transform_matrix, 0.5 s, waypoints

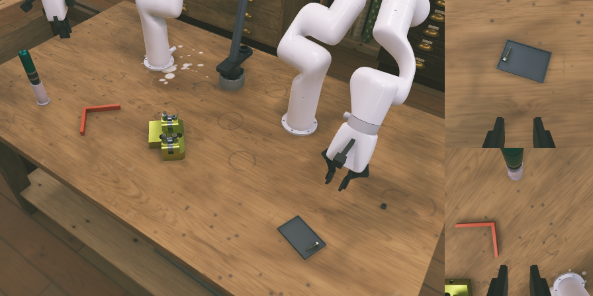R 399 -401 289, -1 0 -100, -75 -66 1, 23. L 344 568 144, 43 -2 -90, -5 -100 0, 30. Camera 1063 694 947, -57 -39 -72, -57 82 1
right matrix: 0.664 -0.748 -0.005 0.399 -0.748 -0.664 -0.003 -0.401 -0.001 0.006 -1.000 0.289; gripper: 0.023
left matrix: 0.904 -0.048 0.425 0.344 -0.042 -0.999 -0.025 0.568 0.426 0.005 -0.905 0.144; gripper: 0.030

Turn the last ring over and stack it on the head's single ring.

right matrix: 0.664 -0.748 -0.005 0.399 -0.748 -0.664 -0.004 -0.401 -0.001 0.007 -1.000 0.289
left matrix: 0.895 0.153 0.420 0.238 0.138 -0.988 0.066 0.699 0.425 -0.001 -0.905 0.078
